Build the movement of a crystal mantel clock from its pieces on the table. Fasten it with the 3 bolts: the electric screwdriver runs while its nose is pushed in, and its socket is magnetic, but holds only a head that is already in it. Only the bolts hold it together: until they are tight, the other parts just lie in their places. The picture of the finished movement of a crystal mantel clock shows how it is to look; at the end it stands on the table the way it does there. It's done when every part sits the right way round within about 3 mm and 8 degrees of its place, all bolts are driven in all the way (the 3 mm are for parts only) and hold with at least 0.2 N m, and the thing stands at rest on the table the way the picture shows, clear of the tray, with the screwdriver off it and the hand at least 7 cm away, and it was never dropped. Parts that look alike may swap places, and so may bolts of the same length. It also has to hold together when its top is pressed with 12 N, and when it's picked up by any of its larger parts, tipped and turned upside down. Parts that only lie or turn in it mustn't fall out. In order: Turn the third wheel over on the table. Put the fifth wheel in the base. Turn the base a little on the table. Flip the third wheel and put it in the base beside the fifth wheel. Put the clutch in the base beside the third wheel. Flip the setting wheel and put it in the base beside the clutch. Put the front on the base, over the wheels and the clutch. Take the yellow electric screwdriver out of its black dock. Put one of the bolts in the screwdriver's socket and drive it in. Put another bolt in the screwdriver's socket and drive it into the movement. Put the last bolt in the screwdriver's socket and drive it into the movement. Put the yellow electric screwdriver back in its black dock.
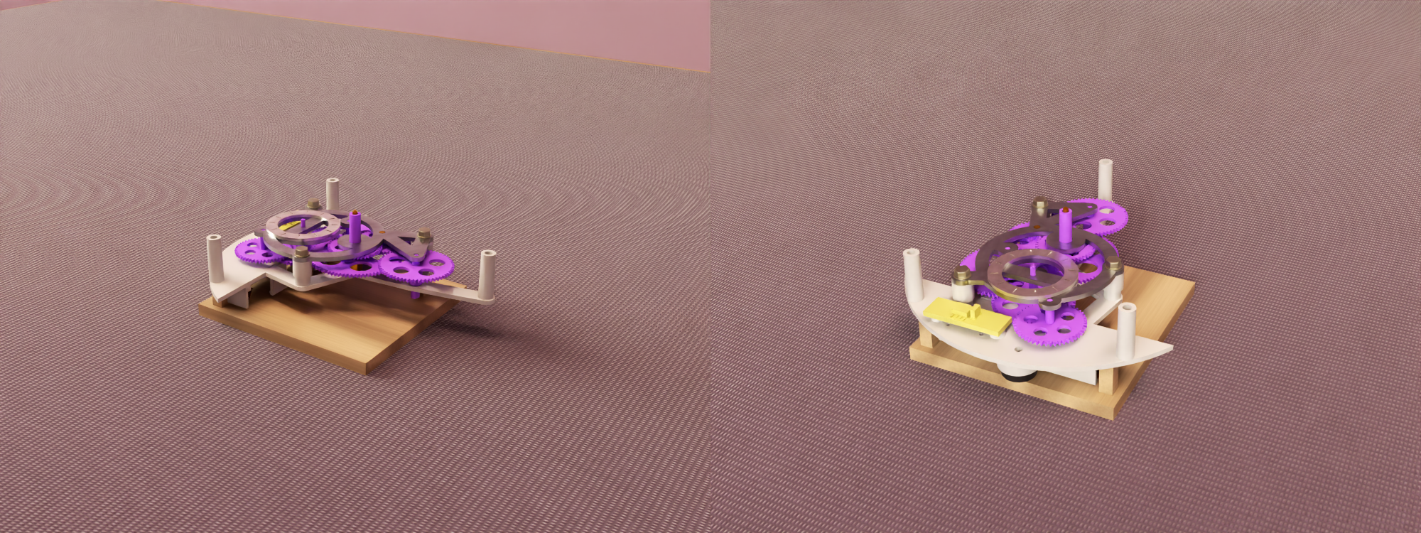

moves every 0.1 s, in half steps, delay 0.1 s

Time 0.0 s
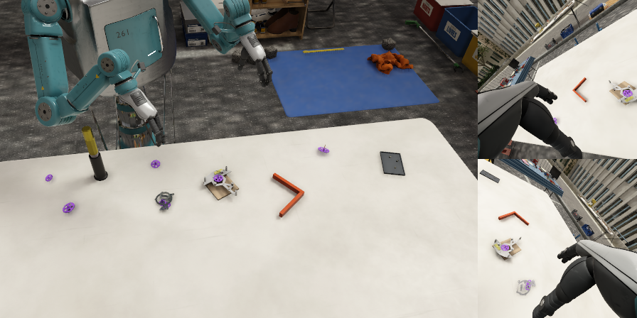C546 R440708475500600500569500428096t515488623i521606624m504606625e366705492 L518696535500600500431500572096t515512623i521394624m504394625e493700600

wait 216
Li499500500m500510500
Li497500500m500534493
Li495500500m501555471
Li495500500m502548457
Lm502526462
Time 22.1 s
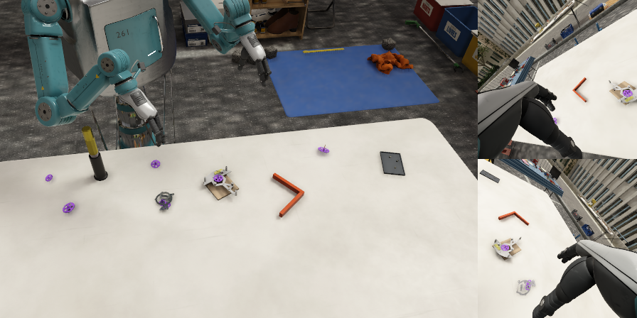C546 R440708475500600500569500428096t515488623i521606624m504606625e366705492 L518696535500600500431500572079t515512623i517395624m504442607e493700600

hold
Lm500502493
Lm500500495
Lm500500496
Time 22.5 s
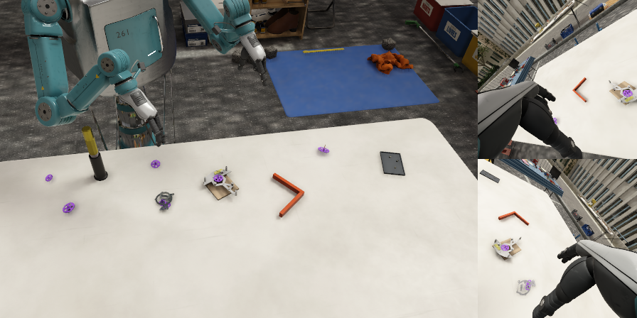C546 R440708475500600500569500428096t515488623i521606624m504606625e366705492 L518696535500600500431500572072t515512623i515395624m506457578e493700600

Rm500498500
Ri498500500m500481499
Ri496500500m500456485
Ri495500500m501445462
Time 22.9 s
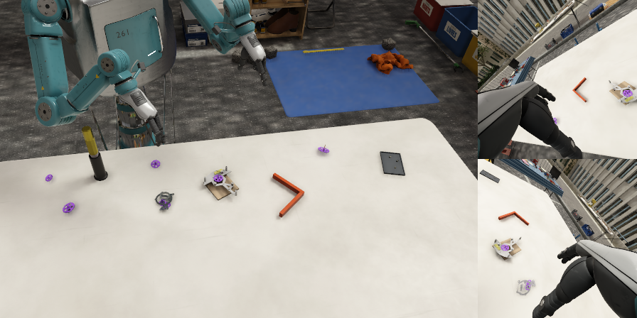C546 R440708475500600500569500428096t515488623i520606624m504593625e366705492 L518696535500600500431500572072t515512623i515395624m506456575e493700600

Rm502459456
Ri498500500m502483469
hold
Rm500499494
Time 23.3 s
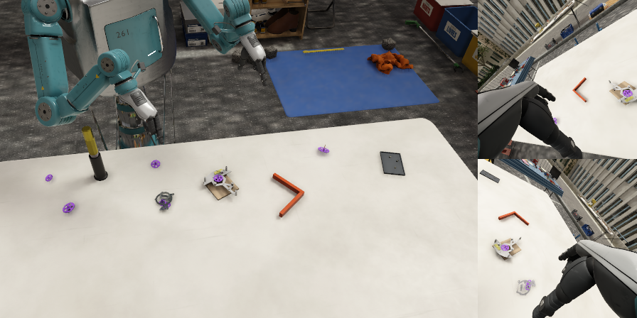C546 R440708475500600500569500428071t515488623i516605624m506544580e366705492 L518696535500600500431500572072t515512623i515395624m506456575e493700600

Rm500500496
Rm500500497
R499490496500496500500t500505501i500495501 L503502503500504500500t500495502i500511502
R496472487500492500500t500511501i500489501 L506506506500510500500t500489501i500516500
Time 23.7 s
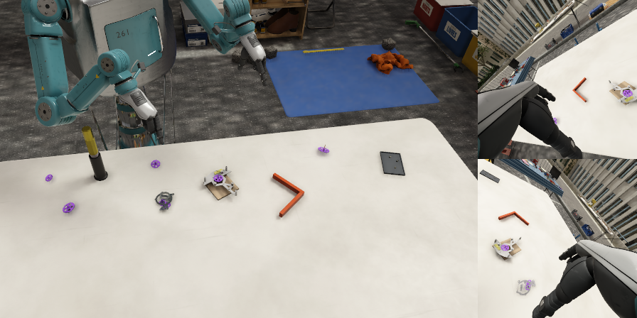C546 R440708475500600500570500428071t515488623i516605624m506544575e366705492 L518696535500600500431500572071t515512623i515395624m506456575e493700601

R494450476500484500500t500511501i500488501 L510512510500518500500t500489501i500515496
R492434469500474500500t500511500i499487495e499456446 L512516513500526500500t500489499i500512489
R492428463500468500500t500510494i499487487e485436429 L511516514500532500500t500491495i501512484
R492430463500466500500t500512486i501487483e476428429 L510514513500532500500t500489489i501511488
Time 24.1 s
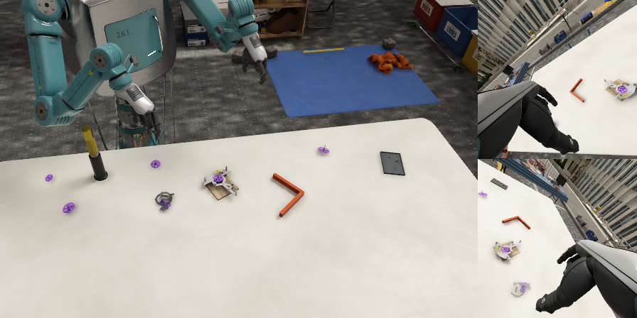C546 R439697470500600500579500439048t515502624i515587623m506544575e366696481 L521698537500600500443500582046t515498624i515417617m506456575e494701607

R494432467500466500500t500511484i501490488e473426437 L510514513499532501500t500488484i501510494
R492434469500466500500t501509488i502490495e472426444 L511514512499532501500t500490487i501509498
R492434469500468500500t501511494i501490499e473426451 L511514512500532500500t501489492i501506499
R492436469501470499500t501510498i501495500e480430461 L511514512500530500500t501490497i501505499
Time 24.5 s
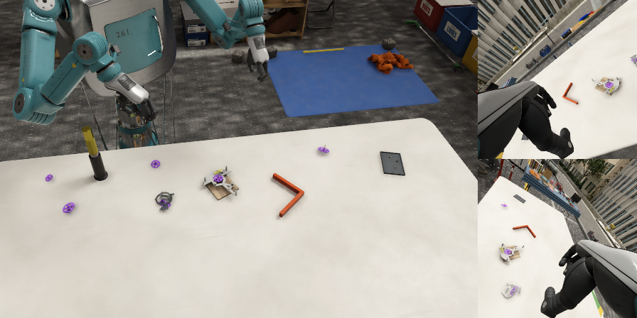C546 R437682463500600499592500461027t516516608i517573608m506544575e361680469 L523701540499600500464500593025t516483608i517430608m506456575e496701612

R494442470501474499500t501511499i500495500 L510512510499524499500t501489499i500505500
R496452476500480500500t500501499i500498499 L508512509500520500500t500501499i500502499m500500499
R496464482500486500500t500503498i501492497m500500497 L507510507500514500500t500496498i501508497m500500497
R498472486500492500500t501510495i503485492e499474490 L506508506500510500500t501488495i503515493m500500497
